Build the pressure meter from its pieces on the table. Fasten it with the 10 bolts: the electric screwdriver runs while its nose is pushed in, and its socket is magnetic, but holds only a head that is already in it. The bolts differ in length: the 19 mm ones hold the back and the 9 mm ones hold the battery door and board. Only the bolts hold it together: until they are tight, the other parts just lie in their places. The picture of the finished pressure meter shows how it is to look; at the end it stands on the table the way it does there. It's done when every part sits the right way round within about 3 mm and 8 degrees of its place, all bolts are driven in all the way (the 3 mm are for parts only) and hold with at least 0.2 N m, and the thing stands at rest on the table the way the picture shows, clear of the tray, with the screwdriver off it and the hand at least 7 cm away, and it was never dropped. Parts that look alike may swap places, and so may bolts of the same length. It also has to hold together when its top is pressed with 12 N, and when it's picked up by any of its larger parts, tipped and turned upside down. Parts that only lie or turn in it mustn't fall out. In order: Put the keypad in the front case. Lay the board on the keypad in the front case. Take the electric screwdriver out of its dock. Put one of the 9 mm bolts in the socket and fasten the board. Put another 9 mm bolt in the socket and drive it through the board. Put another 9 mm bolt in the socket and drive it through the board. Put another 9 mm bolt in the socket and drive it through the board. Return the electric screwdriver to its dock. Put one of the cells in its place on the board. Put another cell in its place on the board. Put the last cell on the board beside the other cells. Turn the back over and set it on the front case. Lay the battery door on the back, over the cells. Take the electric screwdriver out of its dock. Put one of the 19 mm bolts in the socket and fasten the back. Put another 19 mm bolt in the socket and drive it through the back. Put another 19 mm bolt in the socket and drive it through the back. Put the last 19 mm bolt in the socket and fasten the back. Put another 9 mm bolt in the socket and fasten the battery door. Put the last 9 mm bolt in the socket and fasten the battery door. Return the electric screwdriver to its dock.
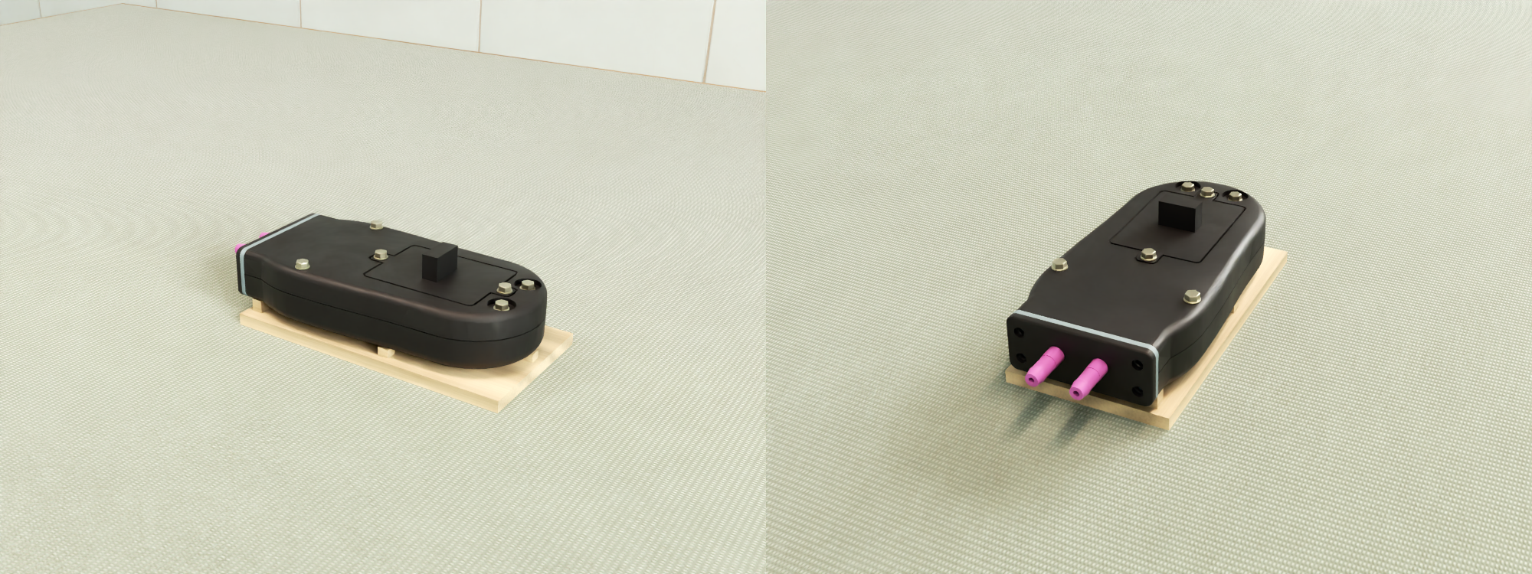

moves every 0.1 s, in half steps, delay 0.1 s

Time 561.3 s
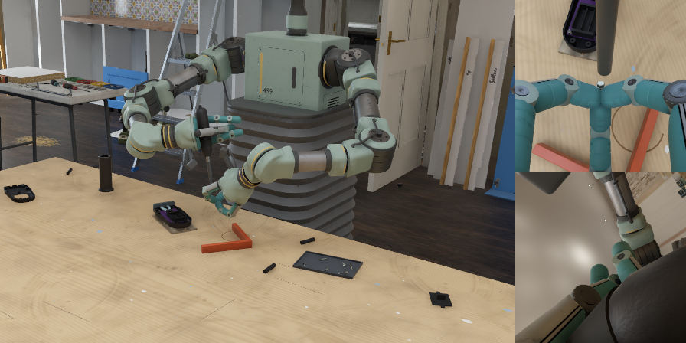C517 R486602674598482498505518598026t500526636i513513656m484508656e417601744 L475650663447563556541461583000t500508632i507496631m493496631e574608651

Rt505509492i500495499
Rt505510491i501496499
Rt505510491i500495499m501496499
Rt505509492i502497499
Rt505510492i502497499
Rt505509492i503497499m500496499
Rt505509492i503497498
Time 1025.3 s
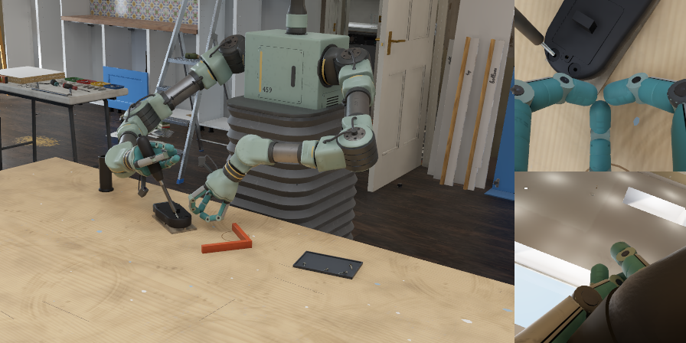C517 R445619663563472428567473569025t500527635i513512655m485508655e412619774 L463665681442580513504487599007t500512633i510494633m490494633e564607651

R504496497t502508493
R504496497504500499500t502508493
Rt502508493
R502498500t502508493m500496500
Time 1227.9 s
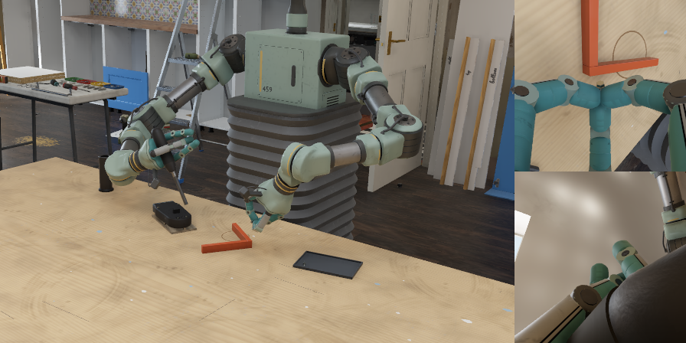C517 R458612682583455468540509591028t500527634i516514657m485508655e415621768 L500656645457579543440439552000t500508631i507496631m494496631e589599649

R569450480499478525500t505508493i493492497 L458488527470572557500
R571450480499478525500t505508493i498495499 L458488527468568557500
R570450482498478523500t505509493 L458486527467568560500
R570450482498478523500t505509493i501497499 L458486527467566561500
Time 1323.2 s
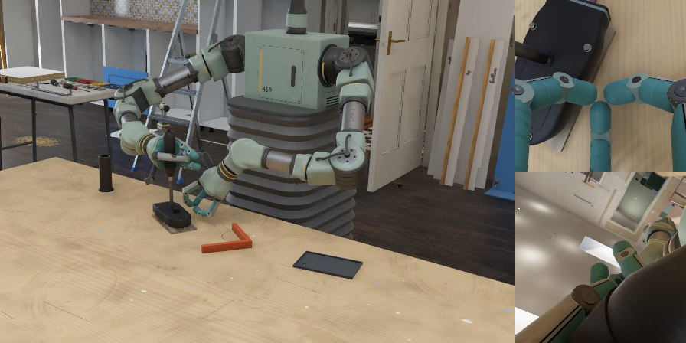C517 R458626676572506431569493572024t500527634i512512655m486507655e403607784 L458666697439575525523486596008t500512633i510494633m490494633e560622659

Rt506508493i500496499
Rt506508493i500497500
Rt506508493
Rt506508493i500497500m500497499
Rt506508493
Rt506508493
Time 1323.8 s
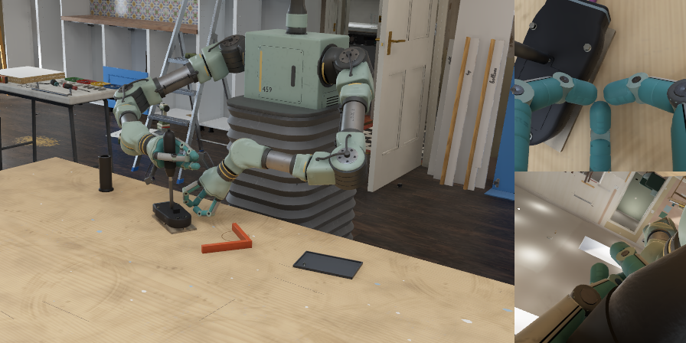C517 R458626676572506431569493572024t500527634i512512655m486507655e403607784 L458666697439575525523486596008t500512633i510494633m490494633e560622659

Rt506508493
Rt506508493i500497500
Rt506508493m500497500
Rt506508493i499498500
Rt506508493
Rt506508493m501496500
Rt506508493
Rt506508493m501496500
Rt506508493m500497500
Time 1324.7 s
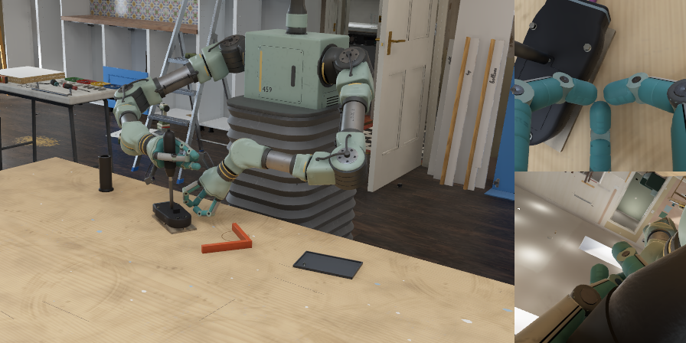C517 R458626676572506431569493572027t500527634i513513656m483509656e403607784 L458666697439575525523486596008t500512633i510494633m490494633e560622659

Rt506508493i499496499m500497500
Rt506508493m502495499
Rt506508493i498495499
Rt506508493m504493498
Rt506508493
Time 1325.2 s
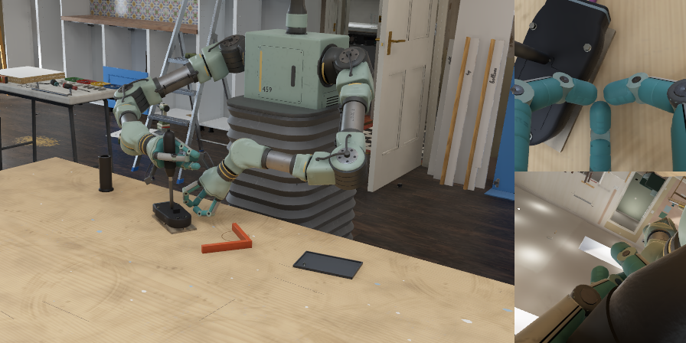C517 R458626676572506431569493572027t500527634i513512655m483510656e402607784 L458666697439575525523486596008t500512633i510494633m490494633e560622659

Rt506508493
Rt506508493m503494498
Rt506509493m501495498
Rt506508493m500495498
Rt506509492i499497500m500495498
R503496504t506510491m499495498
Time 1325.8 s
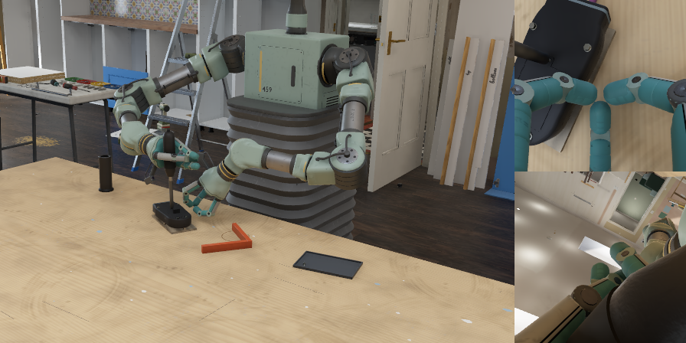C517 R458626676572506431569493572024t500526636i512512655m486508656e402607784 L458666697439575525523486596008t500512633i510494633m490494633e560622659

R504494507498500500500t506509492
R504494509494500503500t506509492i500497500m499496498
R505492513493500504500t506508493m498497498
R507492513491500504500t506508493i500497500m500496497
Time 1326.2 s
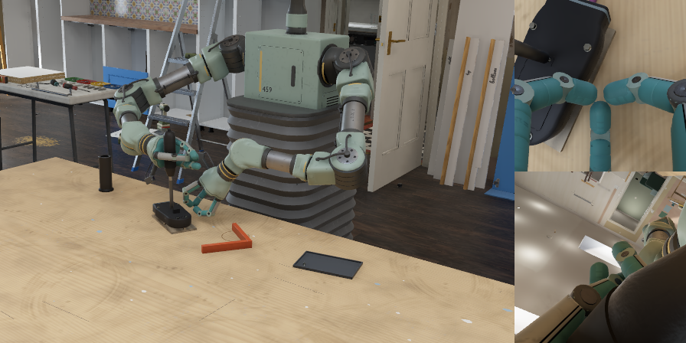C517 R458626677572505431569495572026t500527634i516515656m487506654e403608785 L458666697439575525523486596008t500512633i510494633m490494633e560622659

R507494513491500504500t506508493i498495499m498497499
R507494513491500504500t506508493m498498500
R507494513491500504500t506508493m495500501
R505494513493500504500t506508493i498495499m498499501
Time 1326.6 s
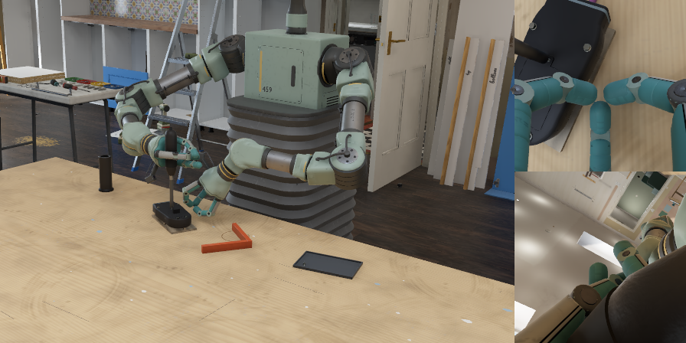C517 R458625678572503431569499572025t500527634i514514656m487506652e403610788 L458666697439575525523486596008t500512633i510494633m490494633e560622659

Rt506508493i498494498m496500502
Rt506508493i497494498m499498501
Rt506508493m500498501
Rt506508493i497495498m502497500
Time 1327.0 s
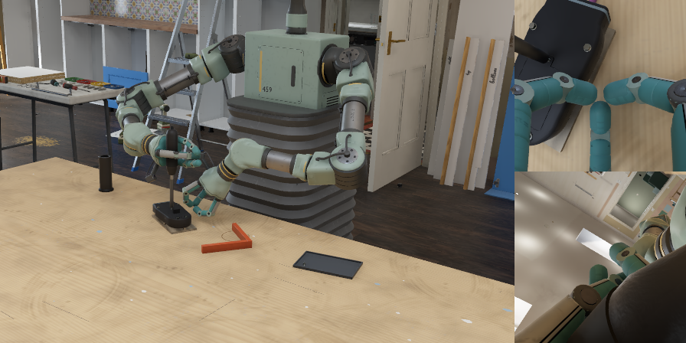C517 R459625680572501431569502572024t500527634i511511654m484507654e403611789 L458666697439575525523486596008t500512633i510494633m490494633e560622659

Rt506508493m503497500
Rt506508493m502497500
Rt506508493i500497500
Rt506508493m499497500
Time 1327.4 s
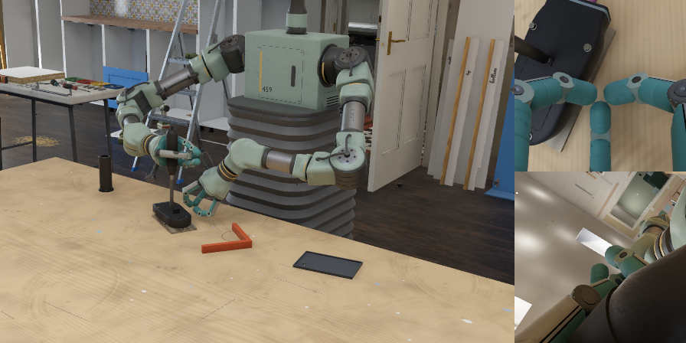C517 R459625680572501431569502572025t500527634i511511655m484509656e403611789 L458666697439575525523486596008t500512633i510494633m490494633e560622659

Rt506508493i501498501
Rt506508493
Rt506508493i501498500
Rt506508493i502498501m501496499
Rt506508493
Rt506508493i502499501
Rt506508493i501498500m501496500
Rt506508493m502496500
Rt506508493i499496499m502496499
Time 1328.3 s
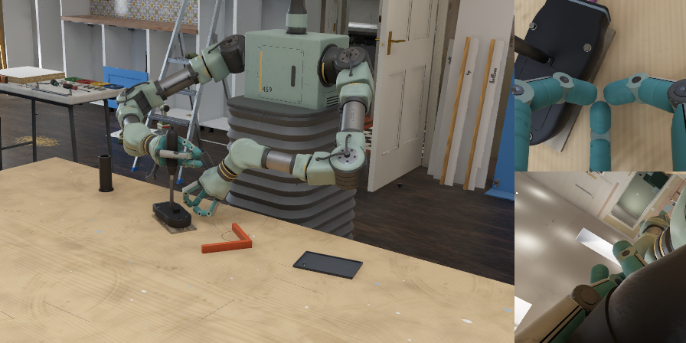C517 R459625680572501431569502572028t500527635i515514656m483509656e403611789 L458666697439575525523486596008t500512633i510494633m490494633e560622659

Rt506508493i499497500m500496500
Rt506508493i499496499m503494499
Rt506509493m503494499
Rt506509493i497496499m502494499
Rt506509492
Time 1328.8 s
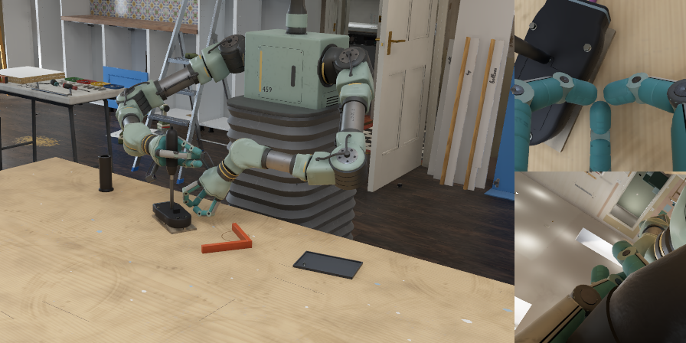C517 R459625680572501431569502572026t500524638i513513655m483510656e403611789 L458666697439575525523486596008t500512633i510494633m490494633e560622659

Rt506510491
Rt506510491i499496499m502494498
Rt506510491m502494498
Rt506509492i499496499m502493498
Rt506510492i499496500m501494498
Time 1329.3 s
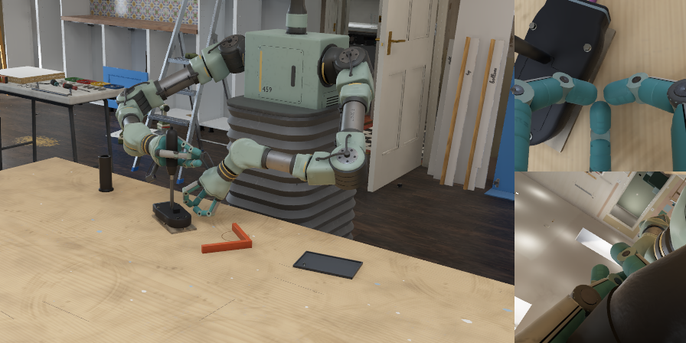C517 R459625680572501431569502572025t500526635i512512655m485509656e403611789 L458666697439575525523486596008t500512633i510494633m490494633e560622659

Rt506509493i498495499m502493497
Rt506509492i499496500
Rt506510491m499495498
Rt506510491i500496500m498496497
Rt506509492i500496499m497497499
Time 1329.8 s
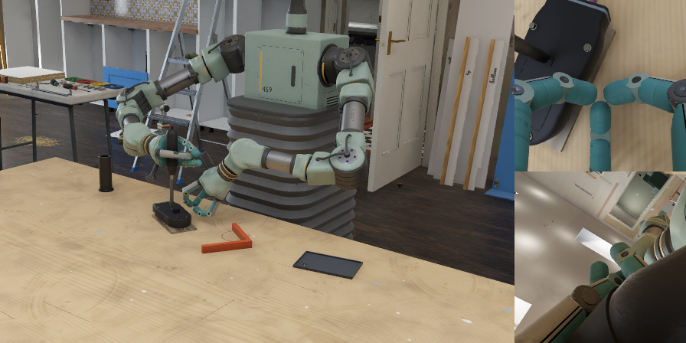C517 R459625680572501431569502572023t500526635i513513656m487506654e403611789 L458666697439575525523486596008t500512633i510494633m490494633e560622659

Rt506509492i500496500m495499500
Rt506509492i500496499m492501502
Rt506508493m498498501
Rt506508493i500496499m494501502
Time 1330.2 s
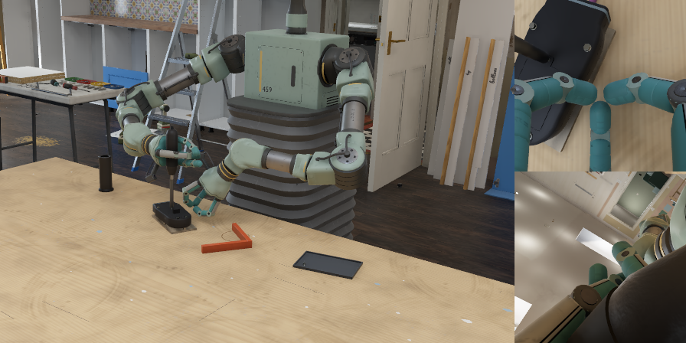C517 R459625680572501431569501572026t500527634i512512655m483507654e403611789 L458666697439575525523486596008t500512633i510494633m490494633e560622659

Rt506508493i500496500m502497500
Rt506508493i499496500
Rt506508493i499496500
Rt506508493m499499501
